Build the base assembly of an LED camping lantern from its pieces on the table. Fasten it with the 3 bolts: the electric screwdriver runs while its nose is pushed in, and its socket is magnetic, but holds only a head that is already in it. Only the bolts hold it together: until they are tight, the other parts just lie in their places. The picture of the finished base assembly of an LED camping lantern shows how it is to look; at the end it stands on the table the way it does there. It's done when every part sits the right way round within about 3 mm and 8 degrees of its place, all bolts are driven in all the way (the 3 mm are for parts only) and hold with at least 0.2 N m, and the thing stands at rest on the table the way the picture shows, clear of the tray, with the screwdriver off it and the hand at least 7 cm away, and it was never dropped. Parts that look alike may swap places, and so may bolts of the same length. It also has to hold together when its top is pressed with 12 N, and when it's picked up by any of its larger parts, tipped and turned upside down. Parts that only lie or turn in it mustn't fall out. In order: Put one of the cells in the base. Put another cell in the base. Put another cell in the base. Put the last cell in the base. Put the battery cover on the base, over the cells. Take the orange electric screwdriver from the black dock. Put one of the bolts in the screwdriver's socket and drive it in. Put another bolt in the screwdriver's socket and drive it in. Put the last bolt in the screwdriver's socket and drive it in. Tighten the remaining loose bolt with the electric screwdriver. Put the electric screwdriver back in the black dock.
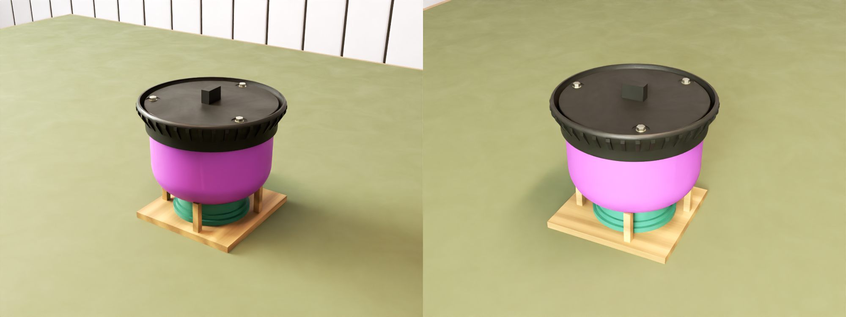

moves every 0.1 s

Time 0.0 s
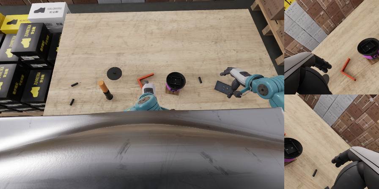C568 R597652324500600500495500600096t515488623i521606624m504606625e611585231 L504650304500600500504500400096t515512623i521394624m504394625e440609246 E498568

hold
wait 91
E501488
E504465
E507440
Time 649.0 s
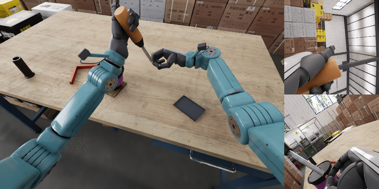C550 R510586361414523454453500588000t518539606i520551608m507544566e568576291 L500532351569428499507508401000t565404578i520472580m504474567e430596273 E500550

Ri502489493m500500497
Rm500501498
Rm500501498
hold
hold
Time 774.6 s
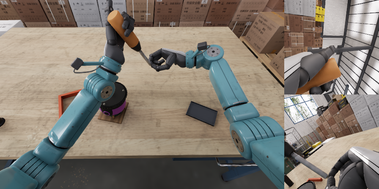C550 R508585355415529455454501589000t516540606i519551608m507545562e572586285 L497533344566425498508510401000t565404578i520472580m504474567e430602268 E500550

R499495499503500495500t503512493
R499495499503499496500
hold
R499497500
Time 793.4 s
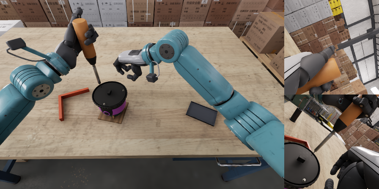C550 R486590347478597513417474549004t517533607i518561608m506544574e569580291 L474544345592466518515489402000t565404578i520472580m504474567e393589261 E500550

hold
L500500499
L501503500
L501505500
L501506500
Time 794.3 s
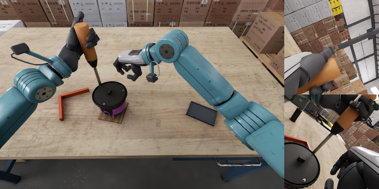C550 R486590347478597513417474549004t517533607i518561608m506544574e569580291 L474547345592466518515489402000t565404578i520472580m504474567e393589260 E500550

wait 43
L501500500
hold
L502501500
L501501500
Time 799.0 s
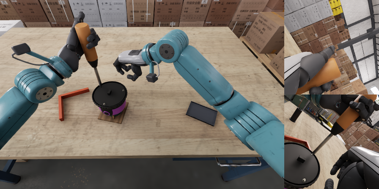C550 R486590347478597513417474549004t517533607i518561608m506544574e569580291 L475547345592466518515489402000t565404578i520472580m504474567e394590260 E500550

hold
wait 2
L500500500
hold
hold
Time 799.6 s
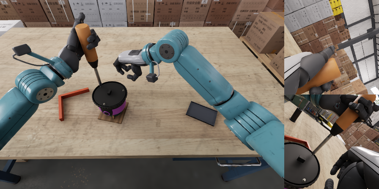C550 R486590347478597513417474549004t517533607i518561608m506544574e569580291 L474548345592466518515489402000t565404578i520472580m504474567e394590260 E500550

L500500500
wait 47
L501501500
hold
L500501500
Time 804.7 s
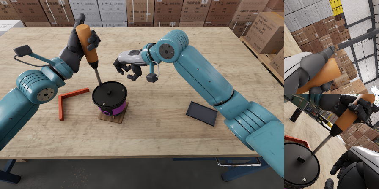C550 R486590347478597513417474549004t517533607i518561608m506544574e569580291 L475548345592466518515489402000t565404578i520472580m504474567e394590260 E500550

L500501499
hold
hold
L500502501
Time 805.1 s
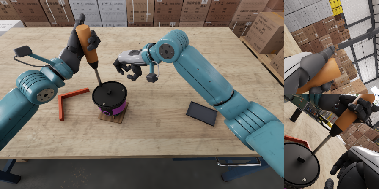C550 R486590347478597513417474549004t517533607i518561608m506544574e568580291 L475548345593466517515489402000t565404578i520472580m504474567e393590259 E500550

hold
hold
L500502500
hold
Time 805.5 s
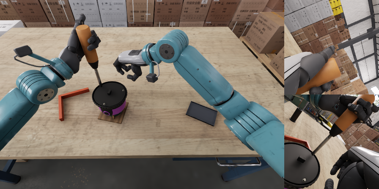C550 R486590347478597513417474549004t517533607i518561608m506544574e568580291 L475549345593467518515489402000t565404578i520472580m504474567e393590260 E500550

hold
hold
hold
hold
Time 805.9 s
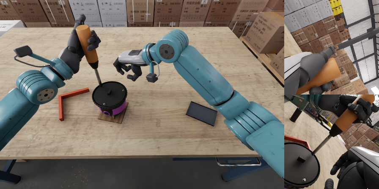C550 R486590347478597513417474549004t517533607i518561608m506544574e568580291 L475549345593467518515489402000t565404578i520472580m504474567e393590260 E500550

hold
hold
hold
hold
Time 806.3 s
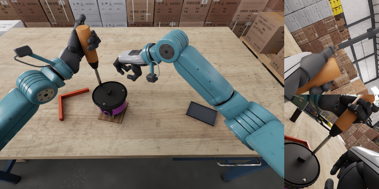C550 R486590347478597513417474549004t517533607i518561608m506544574e568580291 L475549345593467518515489402000t565404578i520472580m504474567e393590260 E500550

hold
hold
hold
hold
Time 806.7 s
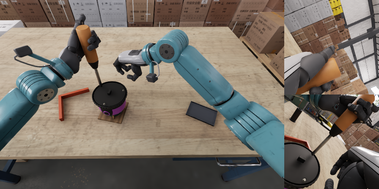C550 R486590347478597513417474549004t517533607i518561608m506544574e568580291 L475549345593467518515489402000t565404578i520472580m504474567e393590260 E500550

hold
hold
hold
hold
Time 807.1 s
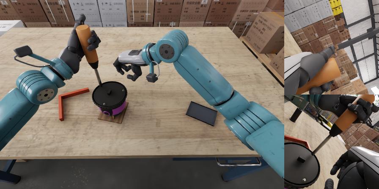C550 R486590347478597513417474549004t517533607i518561608m506544574e568580291 L475549345593467518515489402000t565404578i520472580m504474567e393590259 E500550

hold
hold
hold
hold
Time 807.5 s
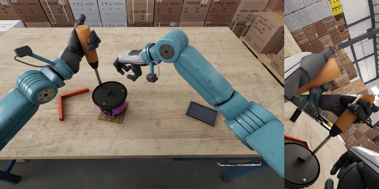C550 R486590347478597513417474549004t517533607i518561608m506544574e568580291 L475549345593467518515489402000t565404578i520472580m504474567e393590259 E500550

hold
hold
hold
hold
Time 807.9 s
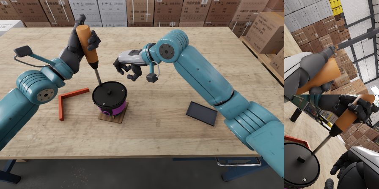C550 R486590347478597513417474549004t517533607i518561608m506544574e568580291 L475549345593467518515489402000t565404578i520472580m504474567e393590259 E500550

hold
hold
hold
hold
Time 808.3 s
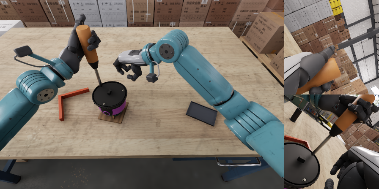C550 R486590347478597513417474549004t517533607i518561608m506544574e568580291 L475549345593467518515489402000t565404578i520472580m504474567e393590259 E500550

hold
hold
hold
hold
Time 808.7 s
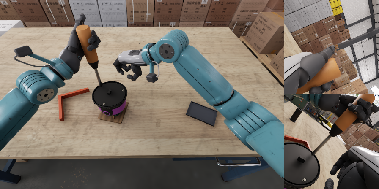C550 R486590347478597513417474549004t517533607i518561608m506544574e568580291 L475549345593467518515489402000t565404578i520472580m504474567e393590260 E500550

hold
hold
hold
hold
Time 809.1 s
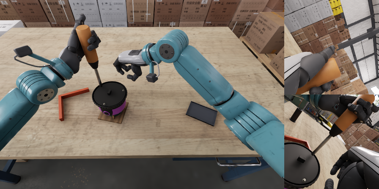C550 R486590347478597513417474549004t517533607i518561608m506544574e568580291 L475549345593467518515489402000t565404578i520472580m504474567e393590260 E500550

hold
hold
hold
hold
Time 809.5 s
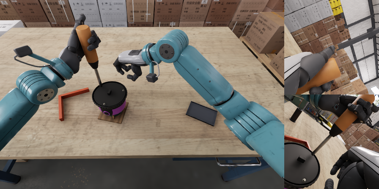C550 R486590347478597513417474549004t517533607i518561608m506544574e568580291 L475549345593467518515489402000t565404578i520472580m504474567e393590260 E500550

hold
hold
hold
hold
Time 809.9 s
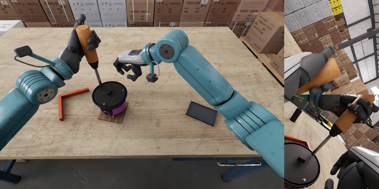C550 R486590347478597513417474549004t517533607i518561608m506544574e568580291 L475549345593467518515489402000t565404578i520472580m504474567e393590260 E500550

hold
hold
hold
hold
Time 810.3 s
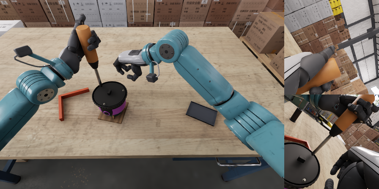C550 R486590347478597513417474549004t517533607i518561608m506544574e568580291 L475549345593467517515489402000t565404578i520472580m504474567e393590260 E500550

hold
hold
hold
hold
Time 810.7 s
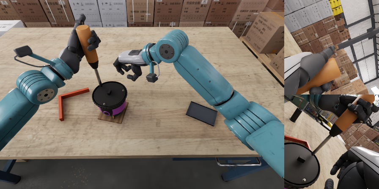C550 R486590347478597513417474549004t517533607i518561608m506544574e568580291 L475549345593467518515489402000t565404578i520472580m504474567e393590260 E500550

hold
hold
hold
hold
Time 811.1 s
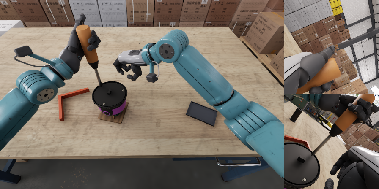C550 R486590347478597513417474549004t517533607i518561608m506544574e568580291 L475549345593467518515489402000t565404578i520472580m504474567e393590260 E500550

hold
hold
hold
hold
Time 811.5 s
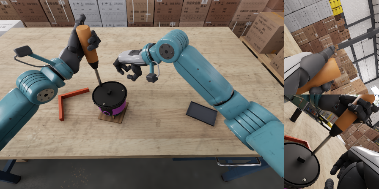C550 R486590347478597513417474549004t517533607i518561608m506544574e568580291 L475549345593467518515489402000t565404578i520472580m504474567e393590260 E500550

hold
hold
hold
hold
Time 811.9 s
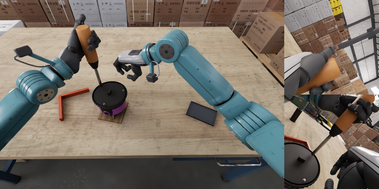C550 R486590347478597513417474549004t517533607i518561608m506544574e568580291 L475549345593467518515489402000t565404578i520472580m504474567e393590260 E500550

hold
hold
hold
hold
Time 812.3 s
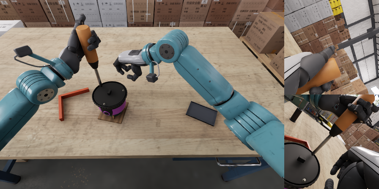C550 R486590347478597513417474549004t517533607i518561608m506544574e568580291 L475549345593467518515489402000t565404578i520472580m504474567e393590260 E500550

hold
hold
hold
hold
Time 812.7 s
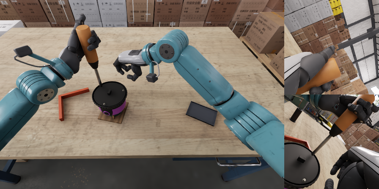C550 R486590347478597513417474549004t517533607i518561608m506544574e568580291 L475549345593467518515489402000t565404578i520472580m504474567e393590260 E500550

hold
hold
hold
hold
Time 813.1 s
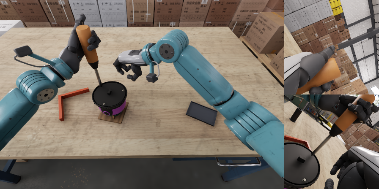C550 R486590347478597513417474549004t517533607i518561608m506544574e568580291 L475549345593467518515489402000t565404578i520472580m504474567e393590260 E500550

hold
hold
hold
hold
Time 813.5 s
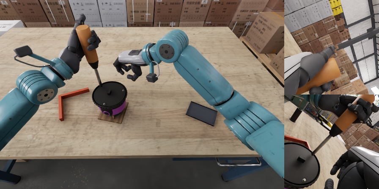C550 R486590347478597513417474549004t517533607i518561608m506544574e568580291 L475549345593467518515489402000t565404578i520472580m504474567e393590260 E500550

hold
hold
hold
hold
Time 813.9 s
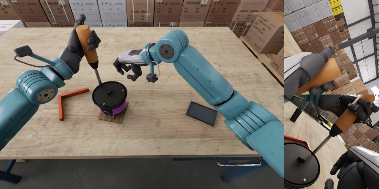C550 R486590347478597513417474549004t517533607i518561608m506544574e568580291 L475549345593467518515489402000t565404578i520472580m504474567e393590260 E500550

hold
hold
hold
hold
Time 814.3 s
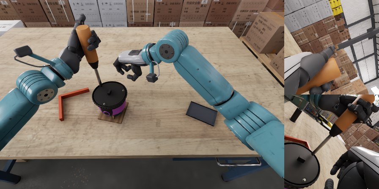C550 R486590347478597513417474549004t517533607i518561608m506544574e568580291 L475549345593467518515489402000t565404578i520472580m504474567e393590260 E500550

hold
hold
hold
hold
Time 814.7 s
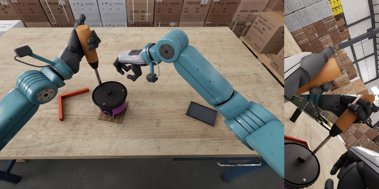C550 R486590347478597513417474549004t517533607i518561608m506544574e568580291 L475549345593467518515489402000t565404578i520472580m504474567e393590260 E500550

hold
hold
hold
hold
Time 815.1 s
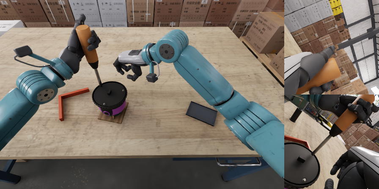C550 R486590347478597513417474549004t517533607i518561608m506544574e568580291 L475549345593467518515489402000t565404578i520472580m504474567e393590260 E500550

hold
hold
hold
hold
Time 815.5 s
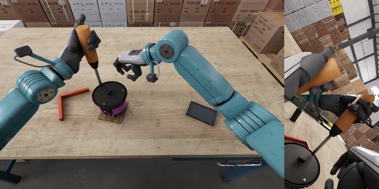C550 R486590347478597513417474549004t517533607i518561608m506544574e568580291 L475549345593467517515489402000t565404578i520472580m504474567e393590260 E500550

hold
hold
hold
hold
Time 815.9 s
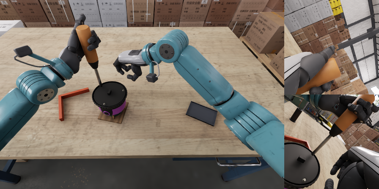C550 R486590347478597513417474549004t517533607i518561608m506544574e568580291 L475549345593467517515489402000t565404578i520472580m504474567e393590260 E500550

hold
hold
hold
hold
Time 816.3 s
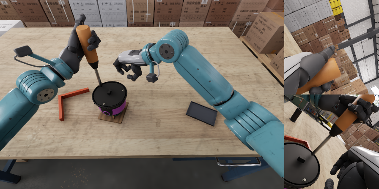C550 R486590347478597513417474549004t517533607i518561608m506544574e568580291 L475549345593467517515489402000t565404578i520472580m504474567e393590260 E500550

hold
hold
hold
hold
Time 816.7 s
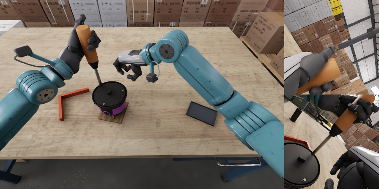C550 R486590347478597513417474549004t517533607i518561608m506544574e568580291 L475549345593467517515489402000t565404578i520472580m504474567e393590260 E500550

hold
hold
hold
hold
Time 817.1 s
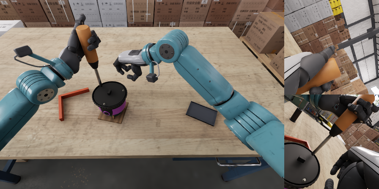C550 R486590347478597513417474549004t517533607i518561608m506544574e568580291 L475549345593467517515489402000t565404578i520472580m504474567e393590260 E500550

hold
hold
hold
hold
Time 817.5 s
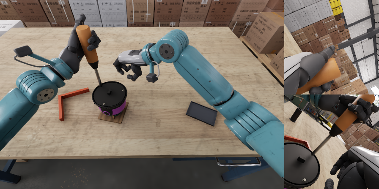C550 R486590347478597513417474549004t517533607i518561608m506544574e568580291 L475549345593467517515489402000t565404578i520472580m504474567e393590260 E500550

hold
hold
hold
hold
